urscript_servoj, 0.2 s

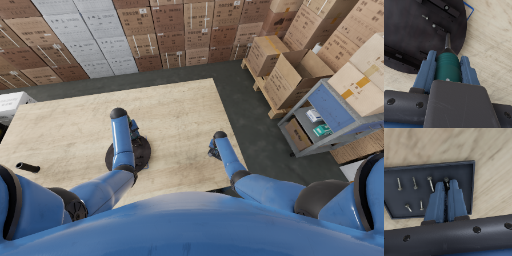R joints -7 12 55 -1 -66 33, 470 -172 17, 2 -1 -100, 43 90 0, 8. L joints 17 17 76 0 -94 13, 524 352 173, 1 0 -100, 50 -87 1, 36. Torso joints 844. Base. Camera 97 -1 993, 50 -1 -87, -2 -100 0
servoj([-0.1170, 0.2072, 0.9562, -0.0108, -1.1473, 0.5678]) # right
rq_move(233) # right
servoj([0.2974, 0.3050, 1.3291, 0.0033, -1.6336, 0.2241]) # left
rq_move(156) # left
set_torso([0.844])
set_base([0.000, 0.000, 0.0000])

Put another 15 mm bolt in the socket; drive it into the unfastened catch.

servoj([-0.1179, 0.2150, 0.9362, -0.0111, -1.1361, 0.5687]) # right
rq_move(230) # right
servoj([0.2973, 0.3101, 1.3080, 0.0031, -1.6247, 0.2237]) # left
rq_move(183) # left
set_base([0.000, 0.000, 0.0002])
